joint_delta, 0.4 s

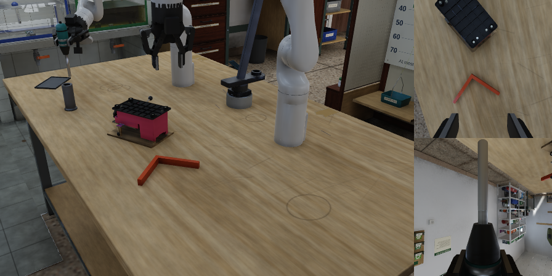R joints -28 40 12 122 -90 87 -19, 543 -309 259, 60 78 -18, -79 61 0, 36. L joints 14 11 4 95 -5 74 97, 432 241 302, -1 -6 -100, -97 26 0, 56. Camera 906 1118 586, -50 -74 -46, -83 56 0

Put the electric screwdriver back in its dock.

R483532502490483523519490 L471484517534535481537500
